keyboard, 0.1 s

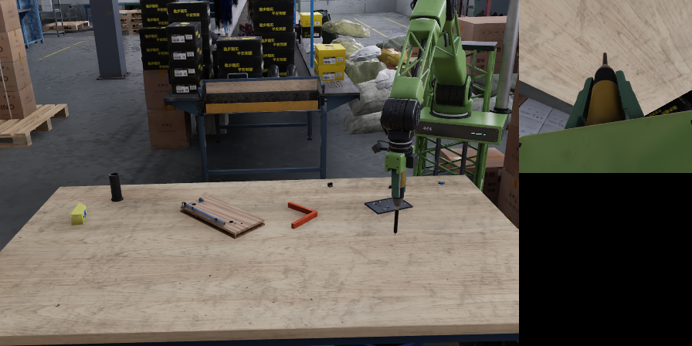R 388 638 1418, 3 100 -1, 57 -1 82, 34. Base. Camera 845, -1 37 93, 100 3 0

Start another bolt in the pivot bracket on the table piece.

> x11 B 4 -7 -1.1
